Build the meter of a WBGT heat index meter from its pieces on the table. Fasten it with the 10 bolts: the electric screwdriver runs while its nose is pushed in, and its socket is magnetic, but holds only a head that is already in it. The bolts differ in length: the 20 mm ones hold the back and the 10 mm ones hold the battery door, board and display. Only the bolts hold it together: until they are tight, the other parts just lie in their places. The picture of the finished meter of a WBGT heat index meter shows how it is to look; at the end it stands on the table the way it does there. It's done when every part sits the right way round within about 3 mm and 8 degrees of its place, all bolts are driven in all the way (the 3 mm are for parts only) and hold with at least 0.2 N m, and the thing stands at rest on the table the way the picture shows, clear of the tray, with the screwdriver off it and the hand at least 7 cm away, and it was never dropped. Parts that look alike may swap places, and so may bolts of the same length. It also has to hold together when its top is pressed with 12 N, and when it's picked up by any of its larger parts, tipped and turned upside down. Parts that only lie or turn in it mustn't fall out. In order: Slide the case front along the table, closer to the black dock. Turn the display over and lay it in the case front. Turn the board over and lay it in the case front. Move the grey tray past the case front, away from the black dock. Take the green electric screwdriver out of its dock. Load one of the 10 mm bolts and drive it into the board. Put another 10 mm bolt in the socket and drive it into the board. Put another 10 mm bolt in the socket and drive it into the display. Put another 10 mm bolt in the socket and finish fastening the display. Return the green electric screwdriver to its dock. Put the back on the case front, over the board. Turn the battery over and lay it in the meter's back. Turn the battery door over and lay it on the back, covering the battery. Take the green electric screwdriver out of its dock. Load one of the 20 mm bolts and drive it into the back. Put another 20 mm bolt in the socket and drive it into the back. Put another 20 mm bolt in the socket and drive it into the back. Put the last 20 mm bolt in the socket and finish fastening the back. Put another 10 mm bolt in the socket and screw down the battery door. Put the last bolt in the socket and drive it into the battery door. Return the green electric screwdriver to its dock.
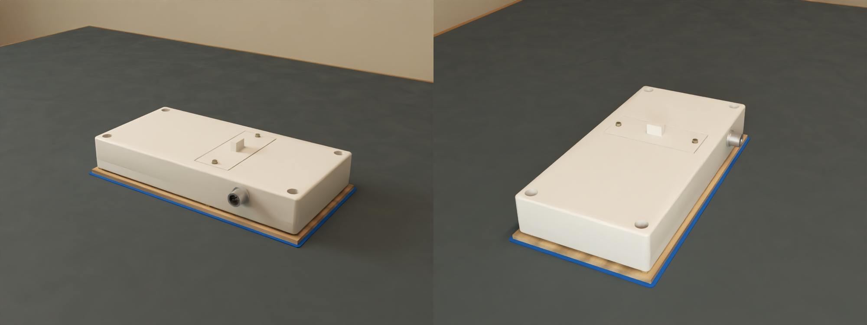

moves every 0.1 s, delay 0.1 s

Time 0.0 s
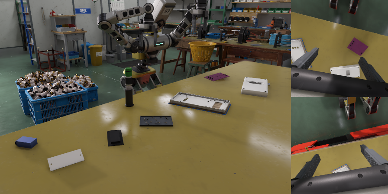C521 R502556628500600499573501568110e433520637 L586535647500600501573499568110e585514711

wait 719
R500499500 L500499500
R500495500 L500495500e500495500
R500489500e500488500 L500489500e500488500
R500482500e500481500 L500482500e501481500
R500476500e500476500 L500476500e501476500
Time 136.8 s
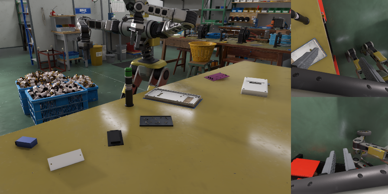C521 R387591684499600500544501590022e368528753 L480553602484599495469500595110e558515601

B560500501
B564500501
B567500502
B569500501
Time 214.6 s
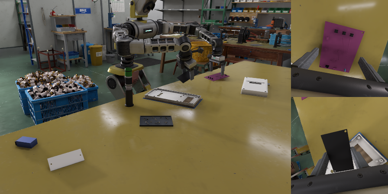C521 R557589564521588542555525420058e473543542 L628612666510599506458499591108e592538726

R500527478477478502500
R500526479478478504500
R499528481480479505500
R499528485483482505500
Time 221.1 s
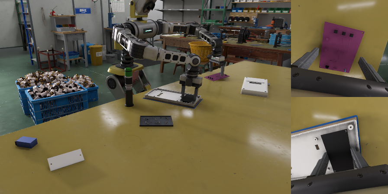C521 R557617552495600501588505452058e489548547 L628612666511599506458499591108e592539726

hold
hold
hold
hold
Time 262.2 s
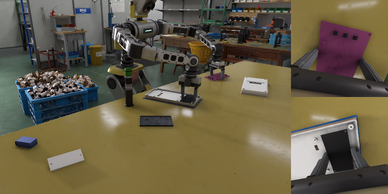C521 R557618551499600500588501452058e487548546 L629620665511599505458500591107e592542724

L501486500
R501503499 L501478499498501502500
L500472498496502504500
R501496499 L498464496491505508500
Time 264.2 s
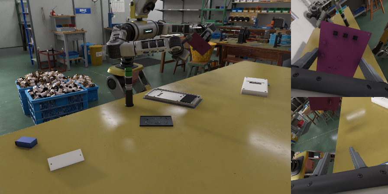C521 R550566585532547582577537448052e460547541 L582555638447538424459567562107e583541747

R503471527527512502485 L460483471485499511500
R508477527525511504500 L465487469487499511500
R511484527522510505494e498507502 L471491469489498510500
R511490522517508504500 L479495474492498507500
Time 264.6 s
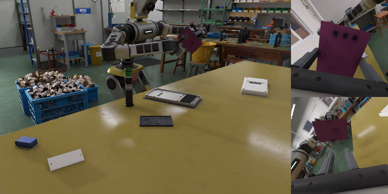C521 R551553597546514588567559455030e454551542 L565548626444512418447571547107e585546743

R509496515511505503500 L487498482495499505500
R506499509506503502500 L493500490497499503500
hold
hold
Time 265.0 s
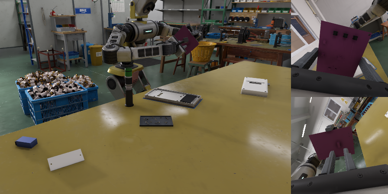C521 R555550604553501585560570462024e455553542 L559546617446500416440570539107e587552736

hold
hold
hold
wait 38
R503500505
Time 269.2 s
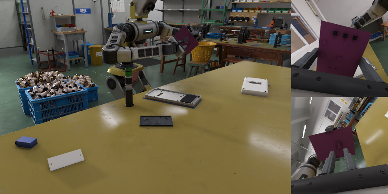C521 R555550605554500584560570462024e455554542 L558546617446500416440570539107e587552736

R506500510501500500500
R508500514
R509500515
R509500514500501500500
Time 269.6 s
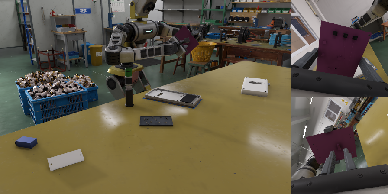C521 R558550609554500584560571462024e458555542 L558546617446500416440570539107e587552736

R507500512
R505500510
R505500509
R505500508
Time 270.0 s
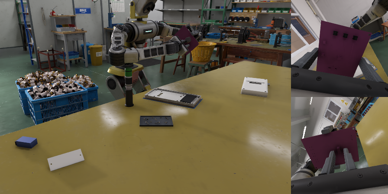C521 R561550614554500584559571462024e463556543 L558546617446500416440570539107e587552736

R504500507
R502500504
hold
hold
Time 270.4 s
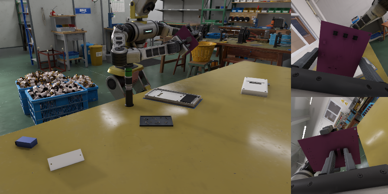C521 R562550617554500584559571462024e465556543 L558546617446500416440570539107e587552736

R500500500501500500476
hold
R501500500500500500500
hold
hold
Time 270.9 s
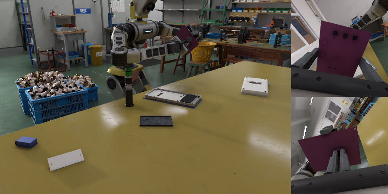C521 R562550617554499584560571462007e465556543 L559546617446500416440570539107e587552736

R500500500
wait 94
L500500500500501500514
hold
L500500500500500500500
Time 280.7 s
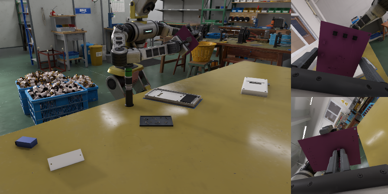C521 R562550617554499584559571462007e465556543 L559546617445500416440570539110e587552736

L500500500
L501500501
L505500507
L510500515
L513502521501500500500
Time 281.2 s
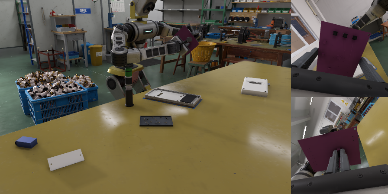C521 R562550617554499584559571462007e466556543 L559546619445500416440570539110e586552737

R499500499 L514505524503502501500
R495500492 L512510522512506504500
R489501483499500500500 L509516520521509508500
R483506472494497499500 L508522520526508508500e503481501
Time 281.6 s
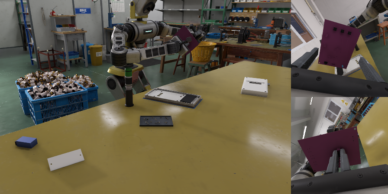C521 R561550615554499584559571462007e464556543 L565549628442505419440565547110e583550744

R479512465487493498500e479486497 L509525522529506507500
R480520465481490498500 L508523520530504506500
R483527468478489498500 L506520516530502504500
R485532471475488499500 L506519514531498503500
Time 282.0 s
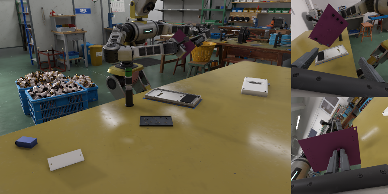C521 R553555602547513587565562456007e456551542 L568558638433529432440532573110e584542744

R486532473472487499500 L507518514531495501500
R487533473471487500500 L508518516530493500500
R487535471471488502500 L509518516529491499500
R486536469471489503500 L509519515528489497500
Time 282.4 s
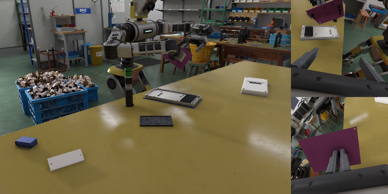C521 R547569590532547583575541448007e458547541 L571567644435556448435495576110e586536742

R485536469471489503500 L509519516527487496500
R486535470471490504500 L509517516526484495500
R488534471471491505500 L509516515525482494500
R489534473470492506500e507493499 L509516514523481493500
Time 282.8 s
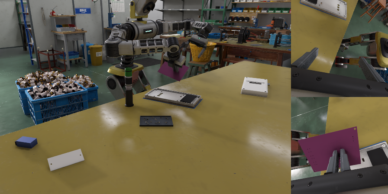C521 R541585576517579559582522447007e459545541 L575575651448577464421471554110e586532741

R490536476470493506500 L510515513521480491500
R492535481472494506500 L510514513520479490500
R494533485475495505500 L509513513519478490500e501488495
R497525490481497504500 L510514515517477489500
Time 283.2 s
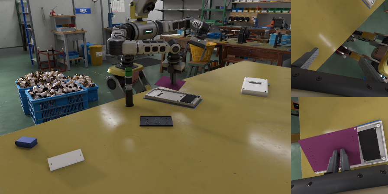C521 R537601566505598520586506450007e463543541 L580581657467592479406470517110e586528740

R499516496488498503500 L511515517515476488500
R500508499494499501500 L511515516512477488500
R500503500 L509513513510480488500
L506509509507485491500
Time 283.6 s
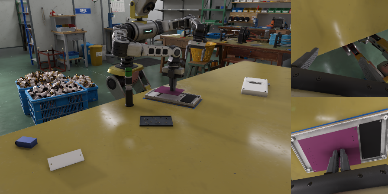C521 R536609563501600500588499453007e467545541 L584588664489599493403488478110e586525739

L504506506504490494500
L502503503502494497500
hold
L500500500
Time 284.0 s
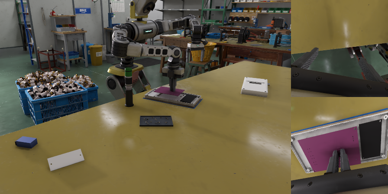C521 R536609563501600500588499452007e467545541 L586591667500600499408499461110e587525739

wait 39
R500501500
R500506499
R499510499500500501500
R499511499
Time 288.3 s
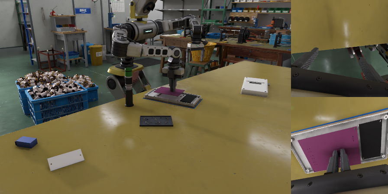C521 R536610563501600500588499452007e467545541 L586591667500600499408499461110e587525738

R500509499
R500508500
R500506500
R500503500
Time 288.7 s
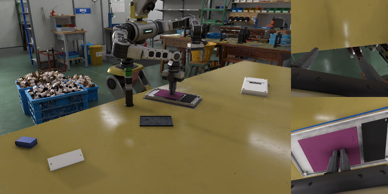C521 R536614563500600500588500452007e468547541 L586591667500600499408499461110e587525738

R500501500
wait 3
R500501499
hold
R501501500
R501500501
hold
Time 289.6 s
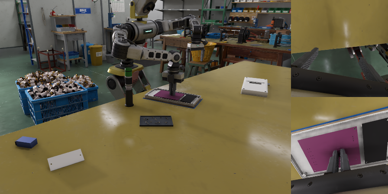C521 R536615562500600500588500452007e468547541 L586591667500600499408499461110e587525738

R500500501
R499501501500500500500
R499501500
hold
R500502500
R500503500
hold
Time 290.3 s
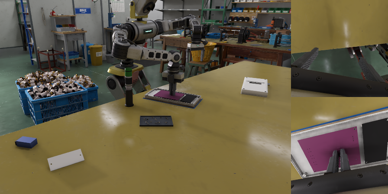C521 R536615563500600500588500452007e468547541 L586591667500600499408499461110e587525738

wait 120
R500503500500500500515
hold
hold
hold
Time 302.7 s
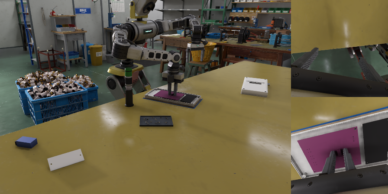C521 R536616563500600500588500452022e468547541 L586591667500600499408499461110e587525738

R501494500
R501484500
R499476497500501500506
R497473491500503501500
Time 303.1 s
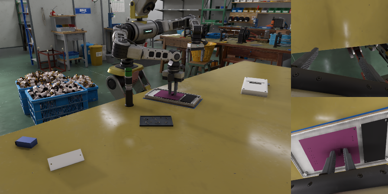C521 R536612563500600500588500452022e468546541 L586591667500600499408499461110e587525738

R493477481500507501520
R488485466501512500500
R483493455501516500509
R481497452501518501500
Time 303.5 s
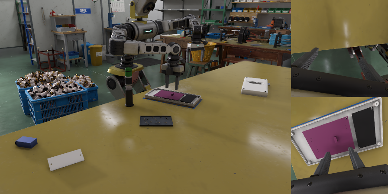C521 R533603554500600501582501443048e462543540 L586591667499600499408499461110e587525738

R481499452501518501505
R481500451500518500500e485495501
R481500451500518500506
R481500451500518500500
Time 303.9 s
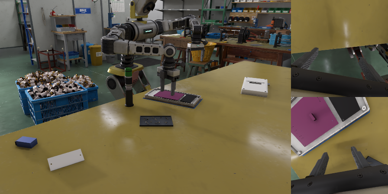C521 R525602533499600503564502423062e454541541 L586590667499600499408499461110e587524738

R481500451500518501505
R482498451499518501500
R482501452498518500507
R483506453498520500500
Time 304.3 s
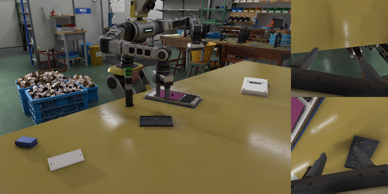C521 R517602511499600503540503408073e452541541 L586591667500600499408499461110e587524738

R485515459498521500522
R489525469498520500500
R493529481498516500508
R498524491498511500500
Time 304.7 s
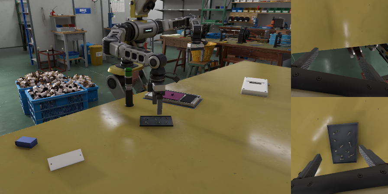C521 R510608493500600502511501401102e457543541 L586591667500600499408499461110e587524738

R500515497499506500500
R501507500
hold
hold
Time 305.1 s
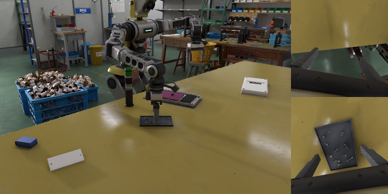C521 R510615491500600500500500400110e460546541 L586591667500600499408499461110e587524738

hold
hold
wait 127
R500503500
R500507500499501500500
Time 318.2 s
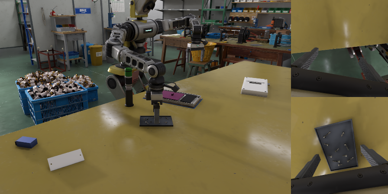C521 R510615491500600500500500400110e459546541 L586591667500600499408499461110e587524738

R500510501
R500510500
R500509500
R500508500
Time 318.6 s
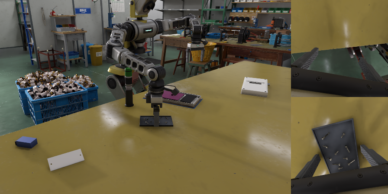C521 R510619491500600499499499400110e460547541 L586591667500600499408499461110e587524738

R500506500
R500503500500500500460
R500503500499500501460
R500503499499500501460
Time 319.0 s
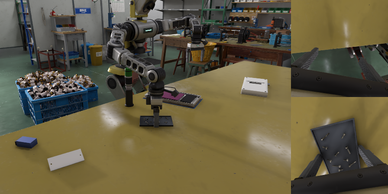C521 R510621491500600500499500400096e461548541 L586591667500600499408499461110e587524738

R500503499499500500490
R500503499499500500490
R500503499499500500490
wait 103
R500502499 L501499500
R500494499 L502492503
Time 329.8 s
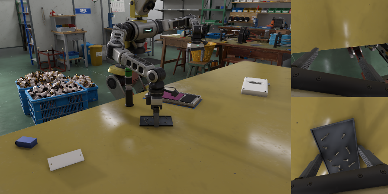C521 R510621491500600500499500400096e461548541 L586591667500600499408499461110e587524738

R501485501 L505482507
R506476508 L510472515
R512470518 L515468524
R519474530 L519473531
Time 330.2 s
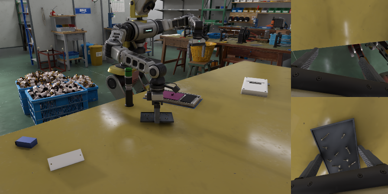C521 R511615494500600499499499400096e458546541 L589581672500600499408499461110e585523742

R524480539 L521481535
R527484543 L521486535
R527484543 L520488532
R527486543 L514491523
